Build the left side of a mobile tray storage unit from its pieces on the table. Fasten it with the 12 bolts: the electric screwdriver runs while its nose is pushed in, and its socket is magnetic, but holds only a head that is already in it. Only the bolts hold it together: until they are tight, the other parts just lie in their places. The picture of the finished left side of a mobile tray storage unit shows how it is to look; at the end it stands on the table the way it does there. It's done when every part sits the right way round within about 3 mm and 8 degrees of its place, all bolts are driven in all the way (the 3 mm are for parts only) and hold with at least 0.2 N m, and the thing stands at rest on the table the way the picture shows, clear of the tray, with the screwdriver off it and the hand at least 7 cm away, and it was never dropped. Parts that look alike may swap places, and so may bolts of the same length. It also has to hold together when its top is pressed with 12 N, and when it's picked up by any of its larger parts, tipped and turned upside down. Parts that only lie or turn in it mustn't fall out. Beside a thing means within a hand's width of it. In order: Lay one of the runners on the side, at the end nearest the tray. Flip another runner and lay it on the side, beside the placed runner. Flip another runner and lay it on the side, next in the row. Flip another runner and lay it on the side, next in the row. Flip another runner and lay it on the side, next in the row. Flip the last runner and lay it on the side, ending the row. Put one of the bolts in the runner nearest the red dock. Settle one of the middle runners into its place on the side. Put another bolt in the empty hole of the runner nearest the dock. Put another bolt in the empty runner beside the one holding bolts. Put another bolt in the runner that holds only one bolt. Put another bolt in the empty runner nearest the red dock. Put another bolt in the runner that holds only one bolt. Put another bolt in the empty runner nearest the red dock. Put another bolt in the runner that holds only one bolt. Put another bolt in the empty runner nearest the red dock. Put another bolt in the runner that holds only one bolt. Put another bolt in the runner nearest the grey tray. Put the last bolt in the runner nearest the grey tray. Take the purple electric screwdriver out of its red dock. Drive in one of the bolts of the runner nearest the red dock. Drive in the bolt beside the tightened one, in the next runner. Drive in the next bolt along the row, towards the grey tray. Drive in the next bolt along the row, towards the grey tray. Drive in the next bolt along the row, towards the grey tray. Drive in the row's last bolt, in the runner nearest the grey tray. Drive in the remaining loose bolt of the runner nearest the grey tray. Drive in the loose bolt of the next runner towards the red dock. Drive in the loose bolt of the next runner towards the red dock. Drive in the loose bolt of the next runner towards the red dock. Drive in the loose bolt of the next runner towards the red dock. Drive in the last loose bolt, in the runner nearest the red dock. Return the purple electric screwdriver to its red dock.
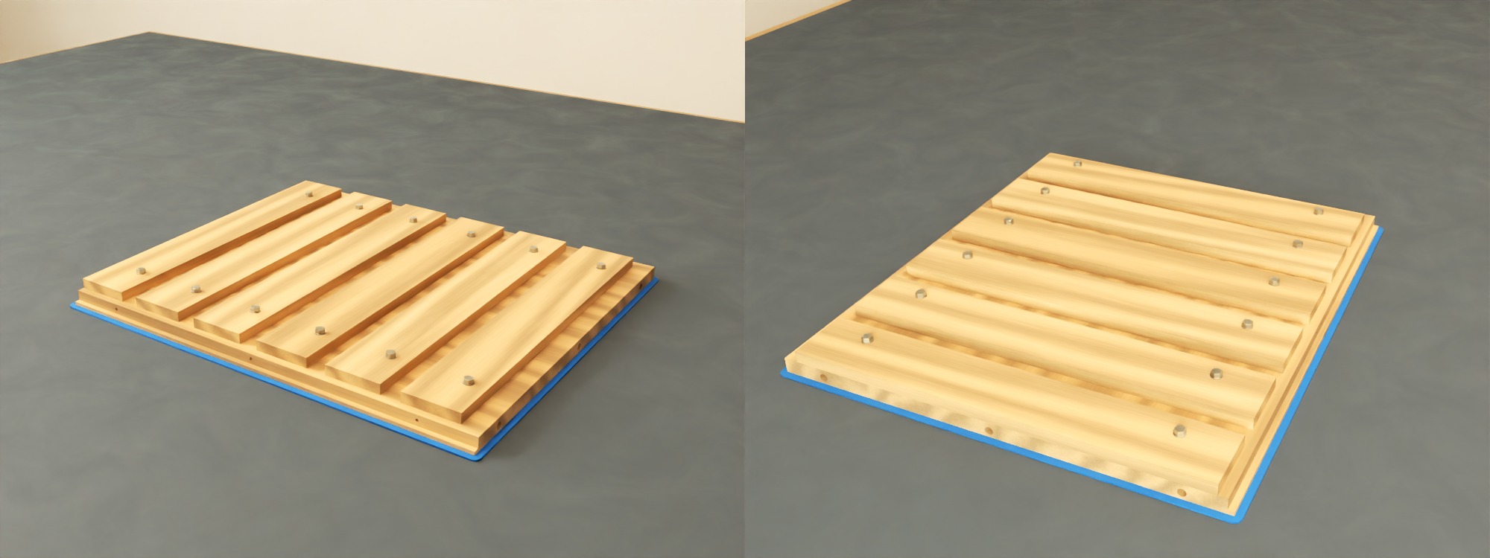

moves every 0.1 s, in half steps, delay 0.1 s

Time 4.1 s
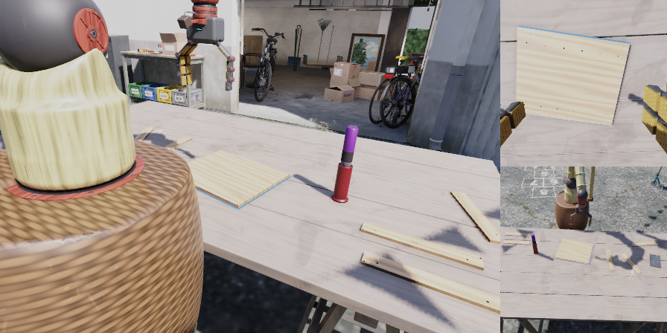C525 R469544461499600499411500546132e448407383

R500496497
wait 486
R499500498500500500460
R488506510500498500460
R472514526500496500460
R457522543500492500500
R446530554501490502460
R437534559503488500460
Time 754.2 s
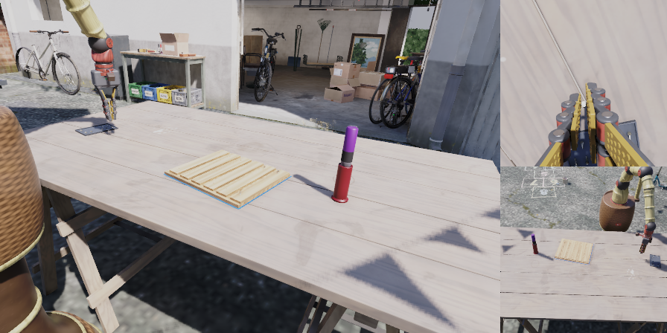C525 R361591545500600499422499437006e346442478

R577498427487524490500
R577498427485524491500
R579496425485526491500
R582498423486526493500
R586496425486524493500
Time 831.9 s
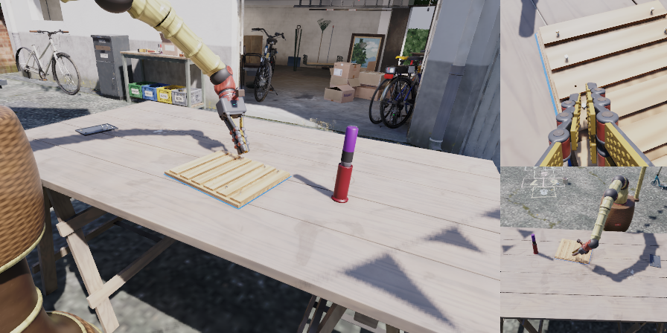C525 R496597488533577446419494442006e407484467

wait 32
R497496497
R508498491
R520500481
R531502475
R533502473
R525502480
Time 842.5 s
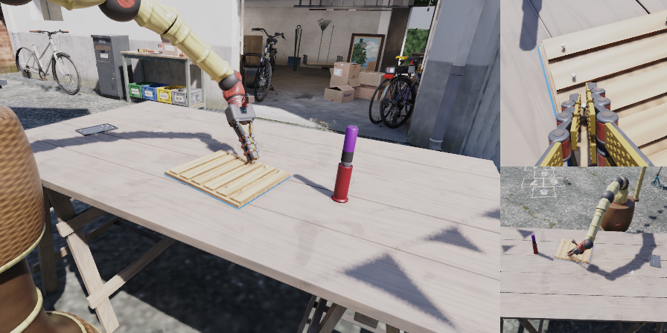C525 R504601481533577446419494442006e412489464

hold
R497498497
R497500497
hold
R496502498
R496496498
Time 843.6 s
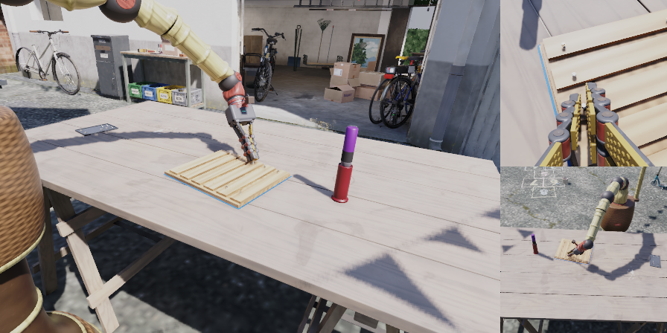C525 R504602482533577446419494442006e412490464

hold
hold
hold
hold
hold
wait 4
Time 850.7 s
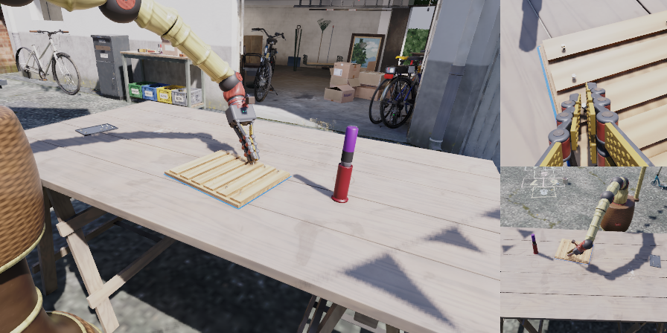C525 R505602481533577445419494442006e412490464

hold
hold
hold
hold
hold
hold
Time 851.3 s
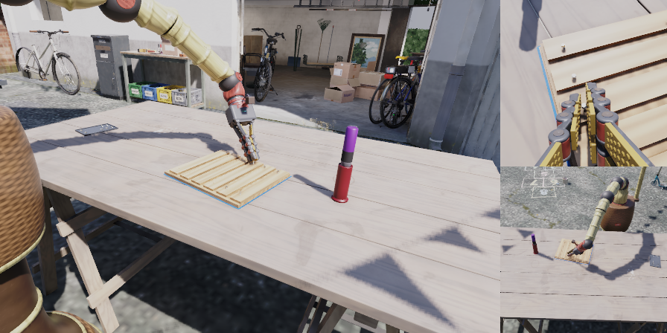C525 R505602481533577446419494442006e412490464

hold
hold
hold
hold
hold
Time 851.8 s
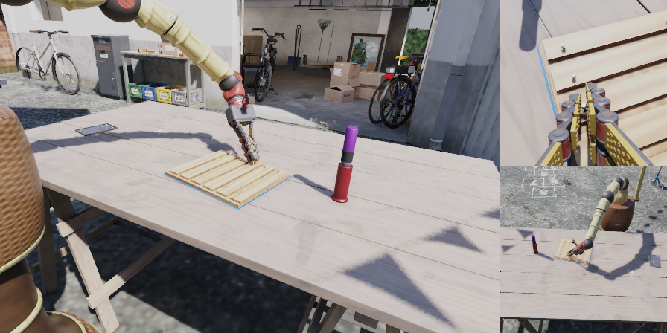C525 R505602481533577446419494442006e412490464

hold
hold
hold
hold
hold
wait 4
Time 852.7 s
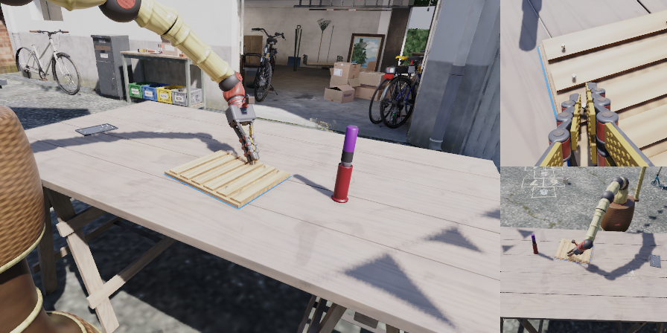C525 R505602481533577446419494442006e412490464

hold
R496494498
R496492498
R496492498
R496494498
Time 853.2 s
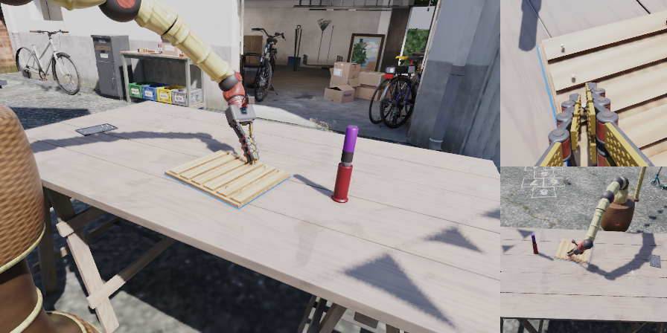C525 R504602481533577446419494442006e412489464

R495496497
R496498498
hold
R499498498
R499498498
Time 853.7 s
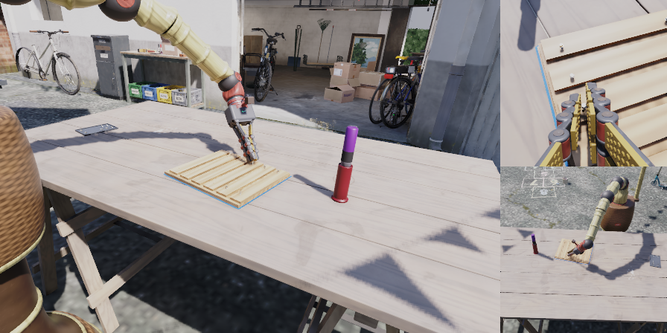C525 R504602481533577446419494442006e412489464

R497500500
hold
R497502500
R497496500
hold
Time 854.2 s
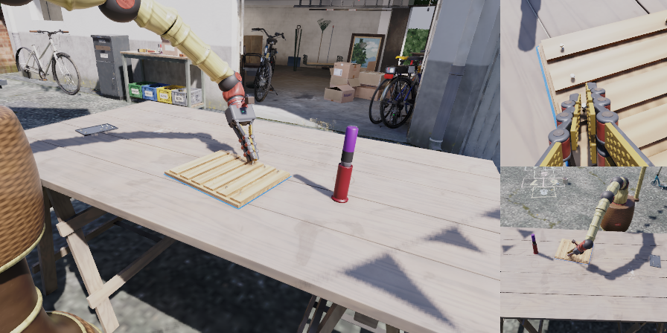C525 R504602481533577445419494442006e412490464

hold
hold
hold
hold
hold
hold
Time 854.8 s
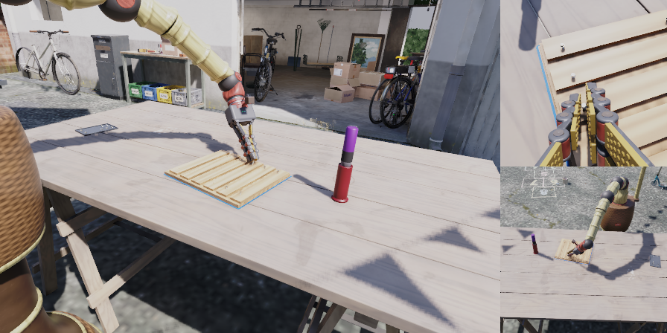C525 R504602481533577446419494442006e412489464

hold
hold
hold
R497496497
hold
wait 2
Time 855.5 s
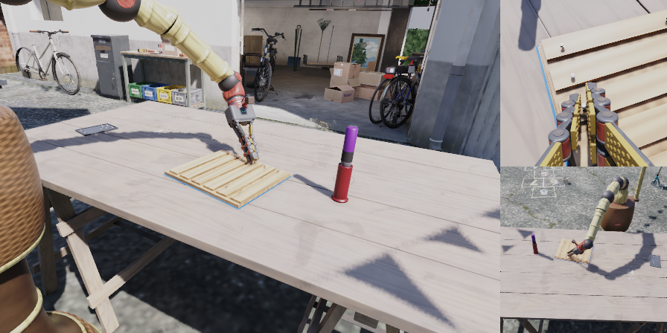C525 R504602481533577446419494442006e412489464

hold
hold
hold
hold
hold
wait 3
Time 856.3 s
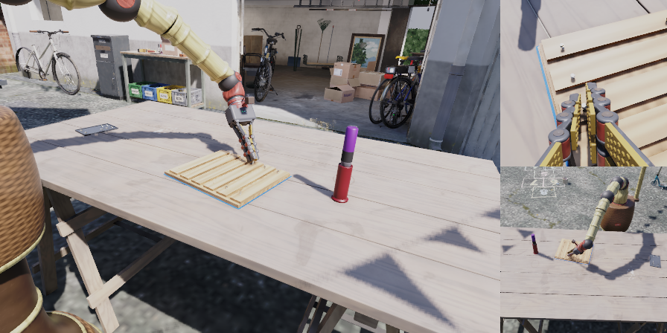C525 R504602481533577446419494442006e412489464

hold
hold
R496494498
R496492498
hold
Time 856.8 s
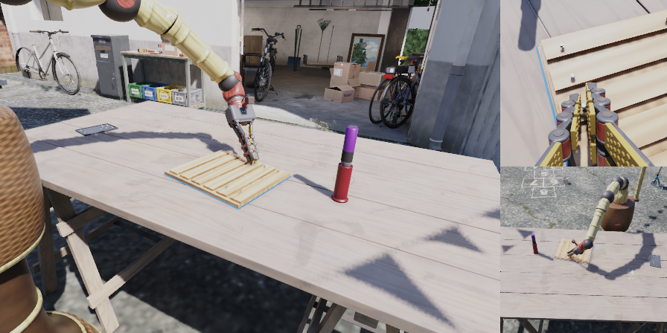C525 R504602481533577446419494442006e412489464

R497494497
R497498497
hold
R497498500
R497498500
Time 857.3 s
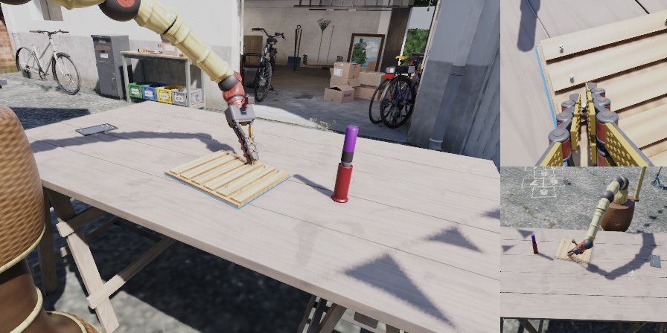C525 R504602481533577446419494442006e412489464

R496500498
R497502497
hold
R497496500
R497496497
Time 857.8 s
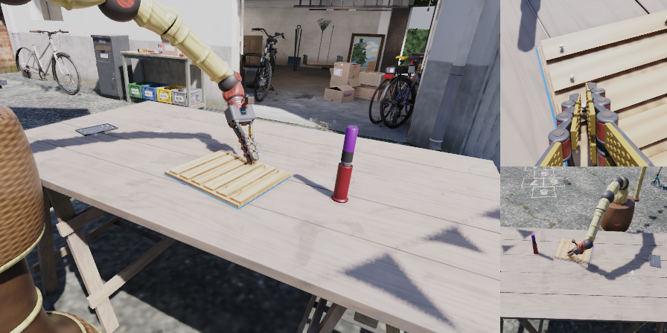C525 R504602481533577446419494442006e412490464

hold
hold
R496496498
hold
hold
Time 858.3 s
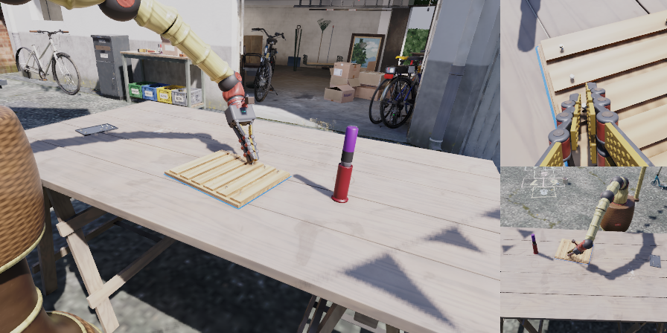C525 R504602481533577446419494442006e412489464

hold
hold
hold
hold
hold
hold
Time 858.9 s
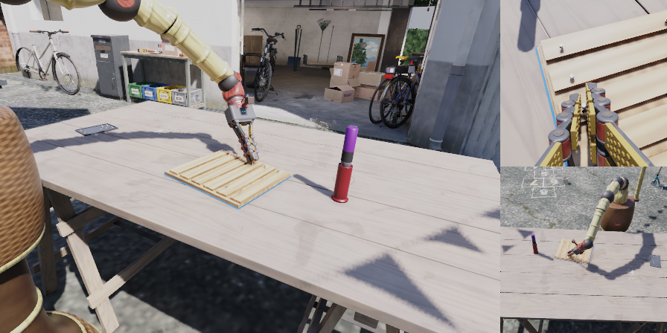C525 R504602481533577446419494442006e412489464

hold
hold
hold
hold
hold
hold
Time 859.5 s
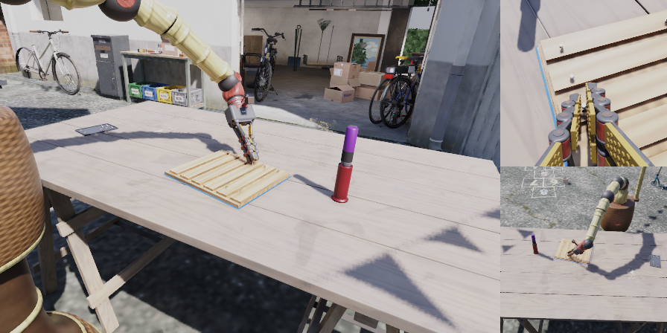C525 R504602481533577446419494442006e412489464

hold
hold
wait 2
R497494497
R499490498
hold
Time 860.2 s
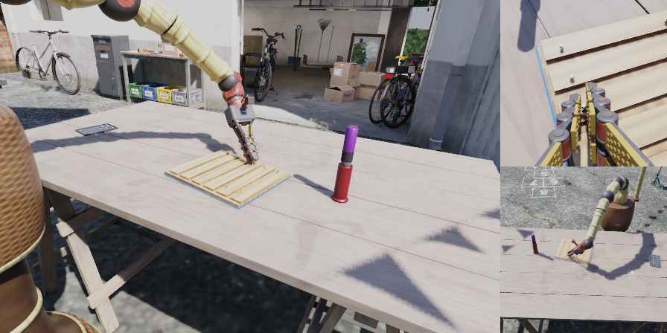C525 R504602481533577446419494442006e412489464

R500492500
R499496498
R499498498
R496500498
R496500498
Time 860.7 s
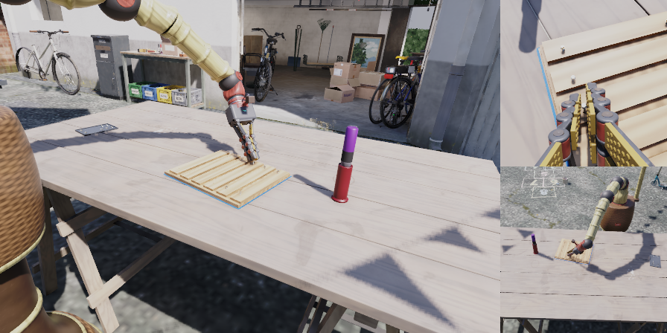C525 R505601481533577446419494442006e412489464

R497500500
hold
hold
R496500498
R497502500
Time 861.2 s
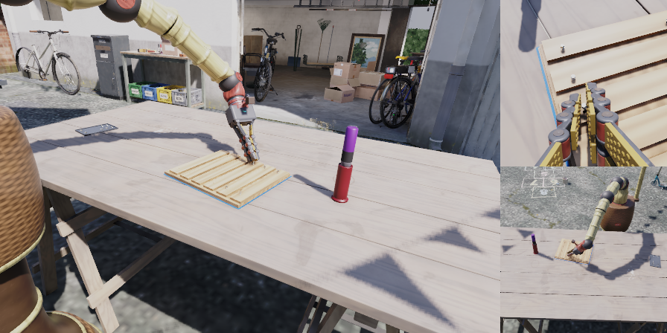C525 R505602481533577445419494442006e412490464

R497504500
R496496498
hold
hold
hold
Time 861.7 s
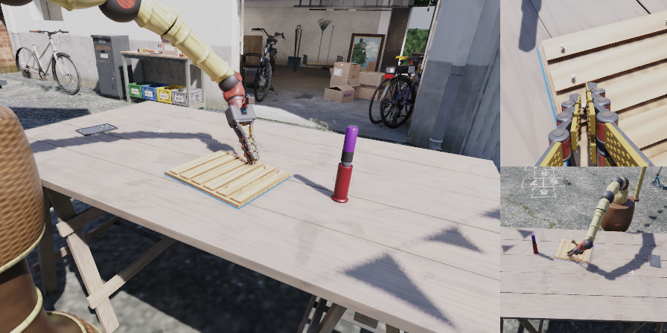C525 R505602481533577446419494442006e412490464

hold
hold
hold
hold
hold
hold
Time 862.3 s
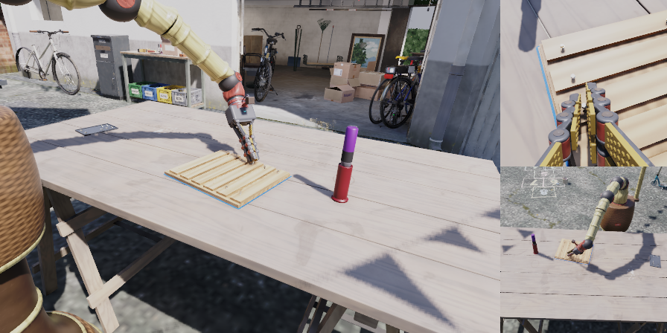C525 R505602481533577446419494442006e412489464

hold
hold
hold
R499496498
hold
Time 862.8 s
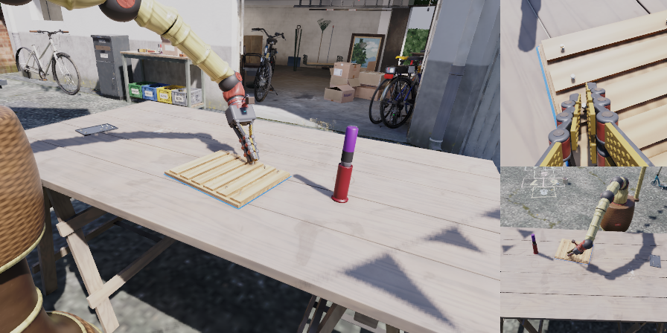C525 R504602481533577446419494442006e412489464

hold
hold
hold
hold
hold
hold
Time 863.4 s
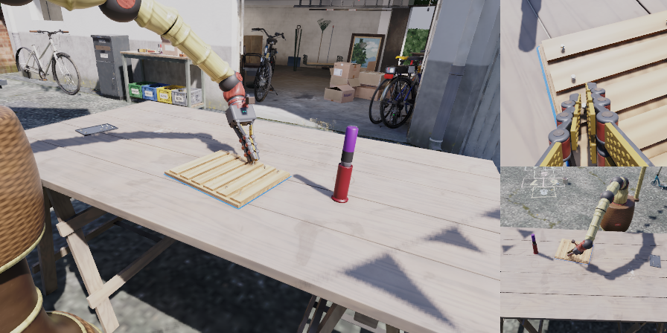C525 R505602481533577446419494442006e412490464

hold
hold
hold
R496494498
R497492500
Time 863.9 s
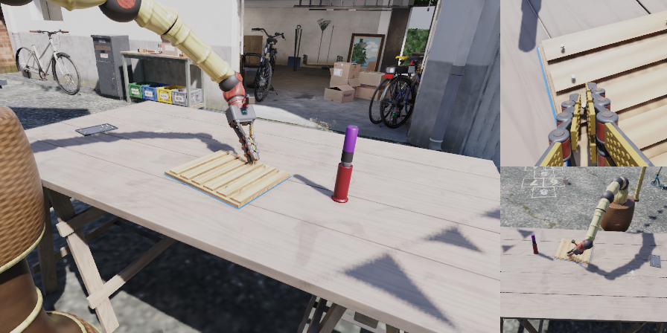C525 R505602481533577446419494442006e412490464

hold
R498492501
R498496501
hold
R497500497
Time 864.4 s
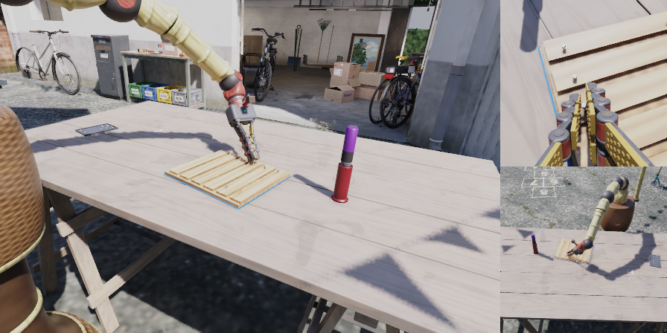C525 R505601481533577446419494442006e412490464

hold
R499500498
hold
R497500500
R497496500
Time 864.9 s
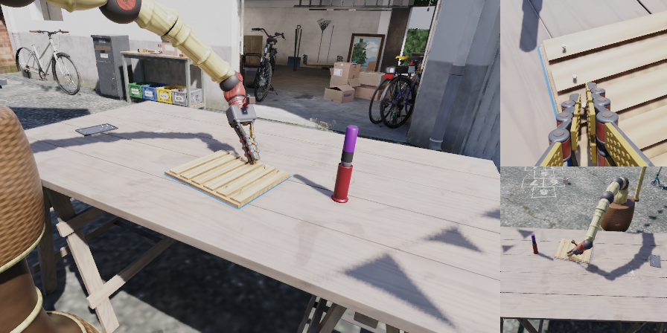C525 R505602481533577445419494442006e413491464

hold
hold
hold
hold
hold
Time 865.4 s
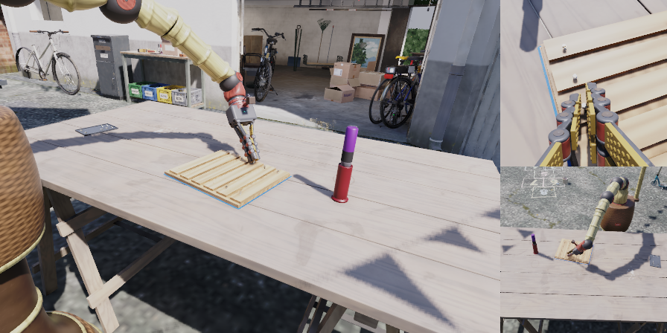C525 R505602481533577446419494442006e412490464

hold
hold
hold
hold
hold
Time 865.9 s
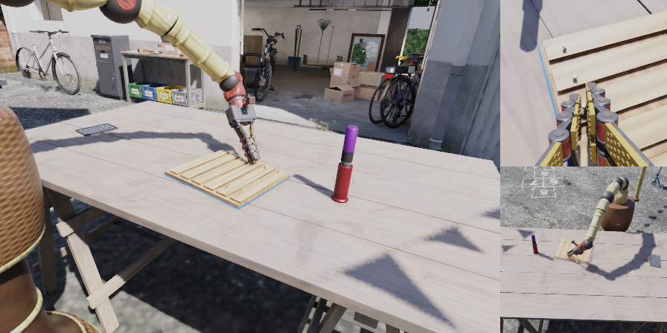C525 R505602481533577446419494442006e412490464

hold
hold
hold
hold
hold
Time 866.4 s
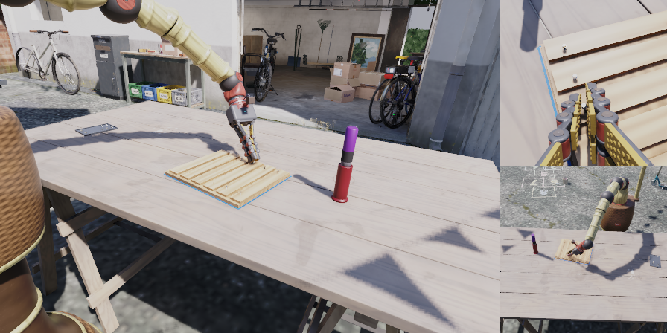C525 R505602481533577446419494442006e412490464

hold
hold
hold
hold
hold
hold
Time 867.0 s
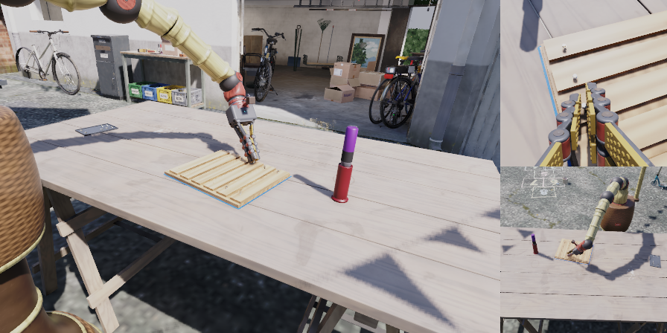C525 R505602481533577446419494442006e412490464

hold
hold
hold
hold
hold
